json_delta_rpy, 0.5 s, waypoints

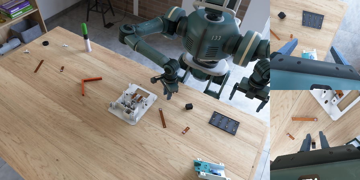R 384 -39 135, -1 0 -100, -54 -84 1, 28. L 329 311 266, 0 0 -100, 0 100 0, 110. Base. Camera 1104 251 1027, -55 -38 -75, -57 82 0

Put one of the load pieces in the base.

{"right": {"position": {"x": 35.2, "y": 167.1, "z": -91.5}, "rotation": {"roll": 0.4, "pitch": -0.7, "yaw": 23.3}}, "left": {"position": {"x": 0.0, "y": 0.0, "z": -0.2}}, "base": {"forward": 0.0, "left": -0.2, "turn_left": 0.0}}
